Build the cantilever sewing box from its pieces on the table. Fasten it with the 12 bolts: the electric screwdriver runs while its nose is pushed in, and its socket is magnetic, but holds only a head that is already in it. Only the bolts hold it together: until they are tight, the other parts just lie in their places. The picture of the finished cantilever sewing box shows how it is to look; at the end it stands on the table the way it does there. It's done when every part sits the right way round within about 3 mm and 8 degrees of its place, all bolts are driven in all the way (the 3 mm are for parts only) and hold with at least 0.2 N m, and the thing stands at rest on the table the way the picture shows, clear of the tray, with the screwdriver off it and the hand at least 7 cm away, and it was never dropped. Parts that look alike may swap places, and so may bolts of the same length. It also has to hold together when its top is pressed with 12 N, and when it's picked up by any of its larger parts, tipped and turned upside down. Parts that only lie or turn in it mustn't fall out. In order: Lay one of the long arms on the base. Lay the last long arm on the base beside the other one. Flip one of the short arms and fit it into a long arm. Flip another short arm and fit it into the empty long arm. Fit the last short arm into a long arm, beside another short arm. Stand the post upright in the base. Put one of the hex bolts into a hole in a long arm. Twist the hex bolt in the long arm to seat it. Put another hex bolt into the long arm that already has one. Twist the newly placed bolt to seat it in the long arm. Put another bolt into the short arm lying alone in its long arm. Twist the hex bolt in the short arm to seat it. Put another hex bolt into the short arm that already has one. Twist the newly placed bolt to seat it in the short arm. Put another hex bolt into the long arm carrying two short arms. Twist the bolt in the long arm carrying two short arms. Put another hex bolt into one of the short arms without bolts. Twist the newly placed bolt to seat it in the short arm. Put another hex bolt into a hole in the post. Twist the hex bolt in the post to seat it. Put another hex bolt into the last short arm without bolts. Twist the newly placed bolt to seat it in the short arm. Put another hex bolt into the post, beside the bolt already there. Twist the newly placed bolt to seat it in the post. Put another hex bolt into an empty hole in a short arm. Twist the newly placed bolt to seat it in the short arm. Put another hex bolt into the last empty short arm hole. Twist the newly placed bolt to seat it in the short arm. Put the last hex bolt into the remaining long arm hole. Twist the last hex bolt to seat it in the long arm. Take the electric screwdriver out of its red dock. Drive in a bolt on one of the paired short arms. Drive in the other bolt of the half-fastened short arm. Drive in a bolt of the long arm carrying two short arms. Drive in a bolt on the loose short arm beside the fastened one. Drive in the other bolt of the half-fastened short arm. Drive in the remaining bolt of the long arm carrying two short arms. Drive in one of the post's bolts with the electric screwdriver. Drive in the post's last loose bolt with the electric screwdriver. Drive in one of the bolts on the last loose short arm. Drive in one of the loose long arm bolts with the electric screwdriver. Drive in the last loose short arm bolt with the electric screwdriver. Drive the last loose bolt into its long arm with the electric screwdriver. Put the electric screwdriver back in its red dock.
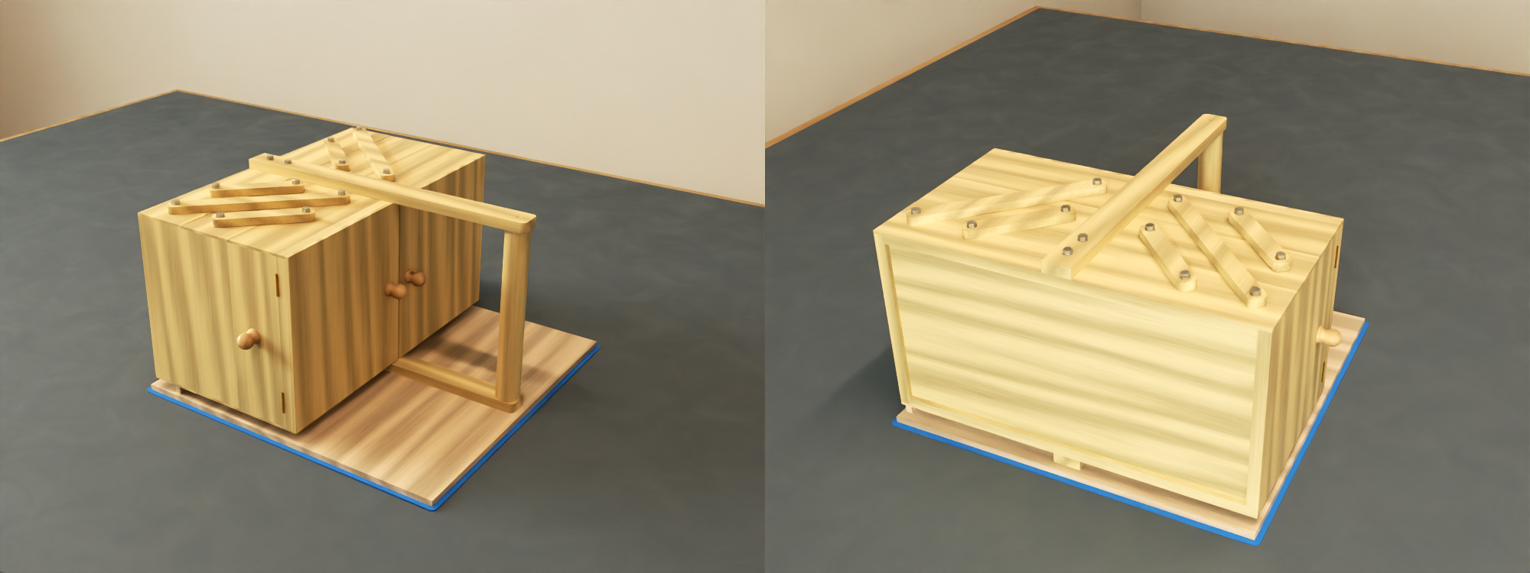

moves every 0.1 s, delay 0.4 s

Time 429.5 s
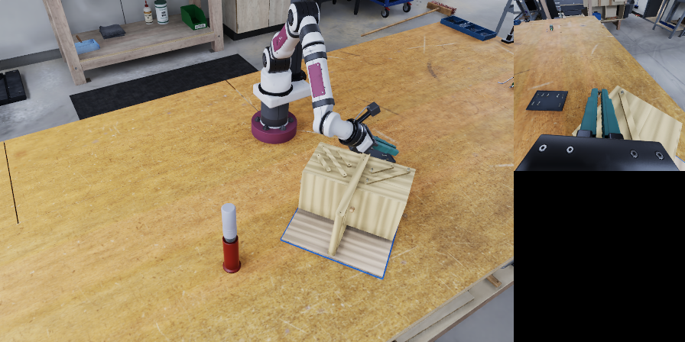C542 R594672462584549521520506402006

hold
hold
hold
hold
hold
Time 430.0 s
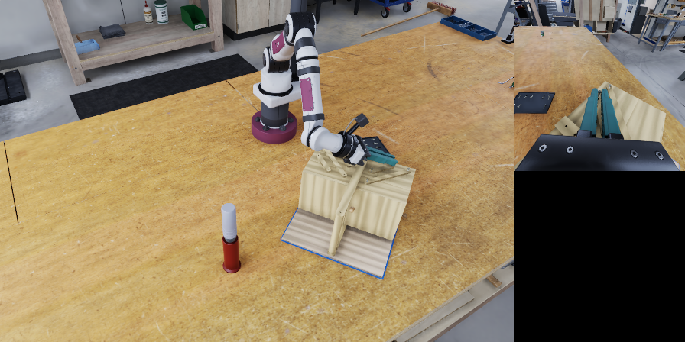C542 R593675457589542515516501401006

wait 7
R499500500499500499500
R498501500
hold
R500501500
R500501500
R500501500
R500501500
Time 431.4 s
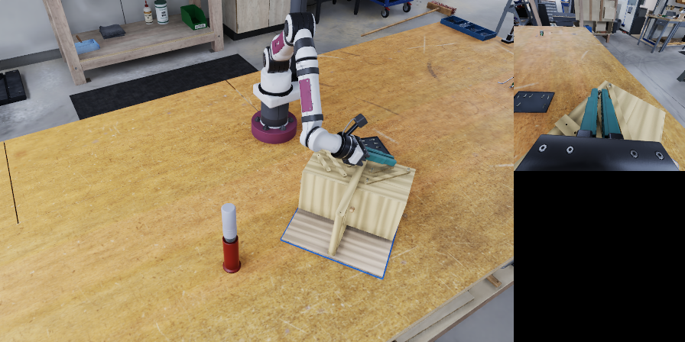C542 R593676457590542514516500401006

R500502500
hold
R500502500
hold
R500501500
hold
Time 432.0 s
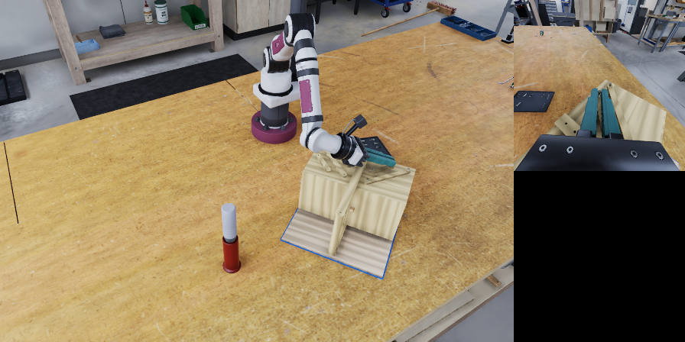C542 R592677457590542514516500401006

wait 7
R500500500500500500514
R500500500500500500507
hold
hold
hold
R500494500499499500500
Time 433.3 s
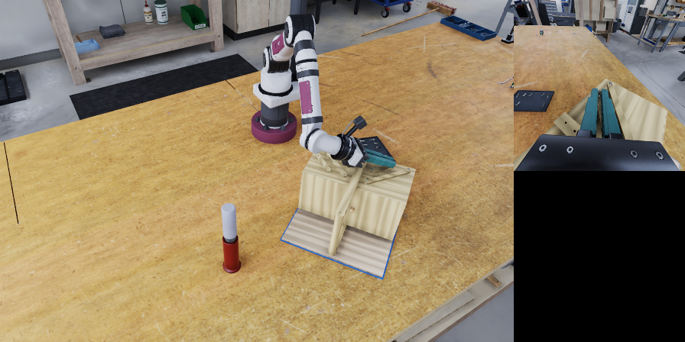C542 R592677457590542514516500401006

R500485500497498501500
R500484499493493504500
R500488499486486508495
R500492498482482511500
R499495497481480513487
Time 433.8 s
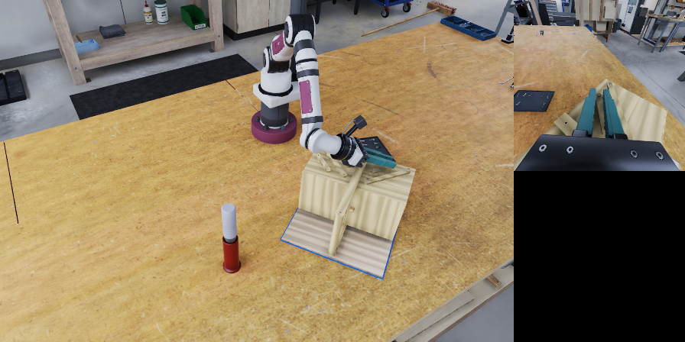C542 R592676457590542514516499401013

R499497498481479514500
R500498498481480515500
R500499498481481516500
R500500498482481516500
R500501497483481516500
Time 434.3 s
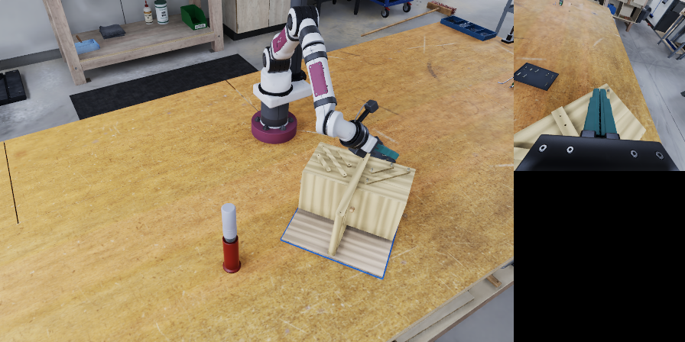C542 R593670456579558522539482410000

R500501497484482517500
R500502498485482518500
R500504498485482518500
R500506498486484518500
R500506498487485517500
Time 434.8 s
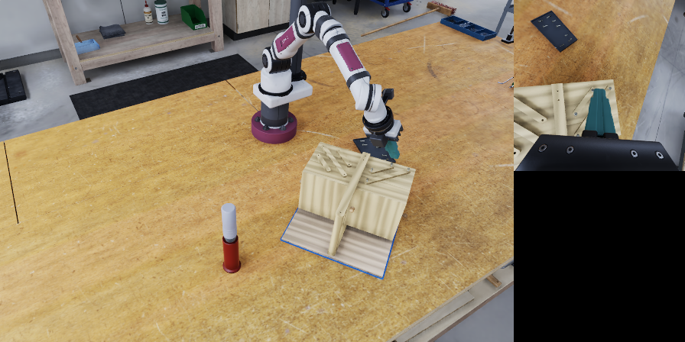C542 R593669455548585521576472441000

R500508499491488514500
R500511499495492510500
R500510500498496506500
hold
hold
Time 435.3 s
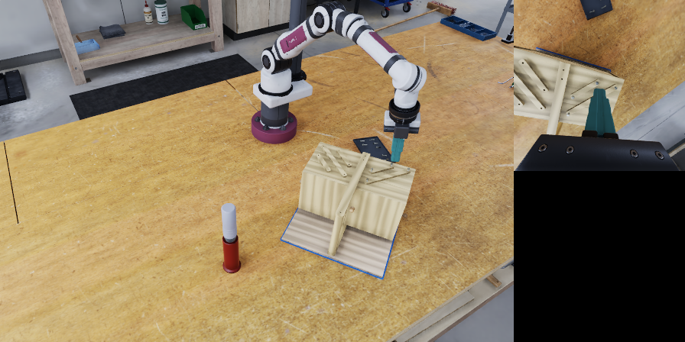C542 R593671454512599505597489476000

hold
hold
hold
hold
hold
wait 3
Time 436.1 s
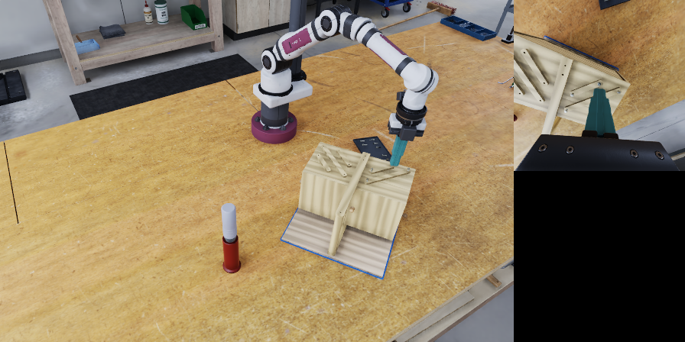C542 R593675454499600499599501487000

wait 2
R500502505
R501503511
R501503509
R500503504
R499502501
R499502500
R500502500
R500502500
R500502500
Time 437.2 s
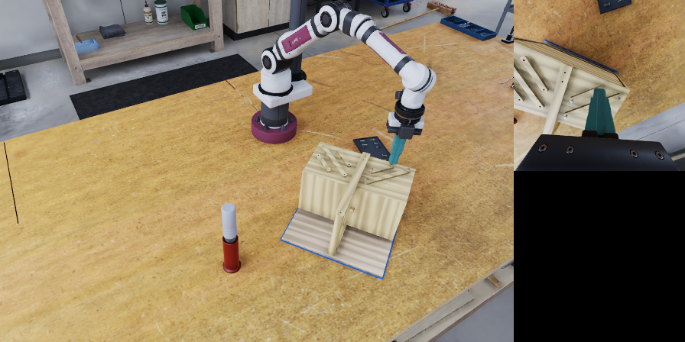C542 R594676457499600499599501487000

hold
R501502500
R501502500500498500500
R500502500500482500500
R500502500500461500500
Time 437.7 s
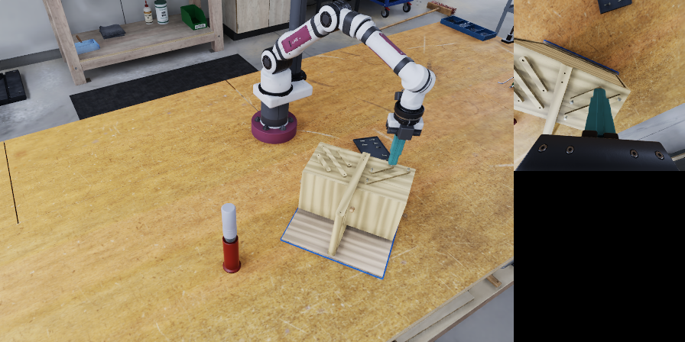C542 R593677457499600499599501487000

R500502500500450500500
R500502500500447500500
R500502500500447501500
R500503500500447501500
R500502500500446500500
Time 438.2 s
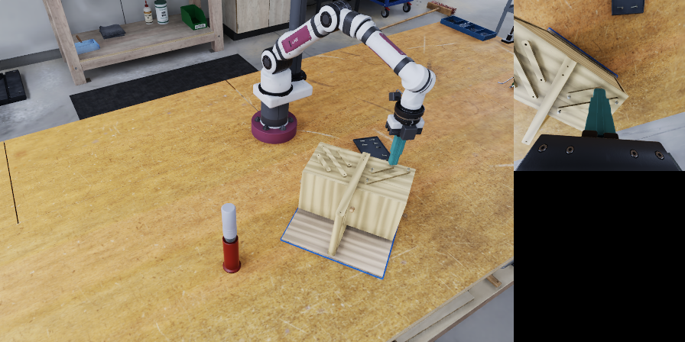C542 R594677457500600498599501516000

R499502500500446500500
R499502500500447500500
R500502500500447501500
R500502499500447501500
R500502499500447500500
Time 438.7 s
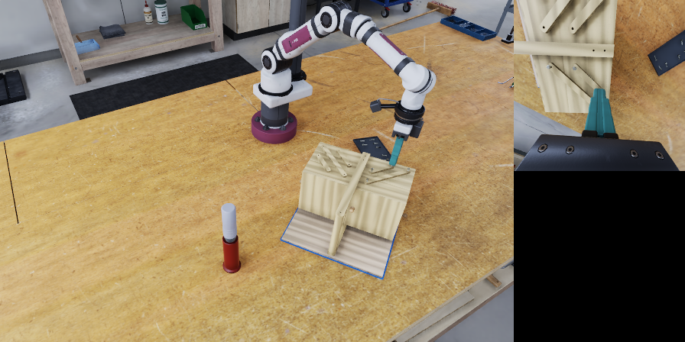C542 R594677458501600499539501592000

R500502500500447500500
R500502501500447500500
R500502500500447500500
R500502500500449500500
R500502500500465500500
